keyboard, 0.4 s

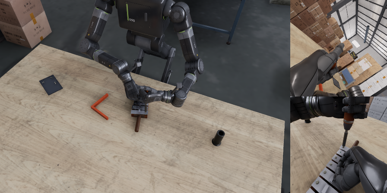R -7 1036 841, 50 87 6, 13 0 -99, 0, tips 19 39 105, 20 50 107, 6 45 65, -10 42 57, -22 41 52. L -29 856 781, -77 -19 61, 60 11 79, 0, tips 69 -94 79, 22 -33 69, 5 -29 61, -12 -28 58, -29 -50 72. Base. Camera 1083, 1 77 64, 100 -1 0

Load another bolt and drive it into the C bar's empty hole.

L> r5
